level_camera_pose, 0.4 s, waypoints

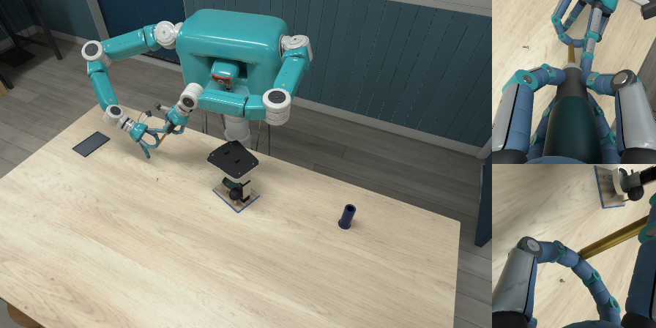R -382 959 989, 79 57 -23, -17 -17 -97, 0, tips 0 -4 111, 90 0 114, 0 6 111, -90 0 114. L -306 841 967, -53 82 20, -64 -54 55, 22, tips 0 17 122, 20 0 123, 0 -18 123, -16 0 123. Base. Camera 1079, -1 74 67, 100 1 0
R404740497579557477483483403000t500500500i500500500m500500500r500500500 L424710492447582520436446555022t500500500i500500500m500500500r500500500 B500500500

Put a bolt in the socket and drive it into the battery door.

R405740497579557477483483403000t500502498i503500498m500494495r498500498 L424710492447582520436446555008t502478487i466501477m507532478r528501481
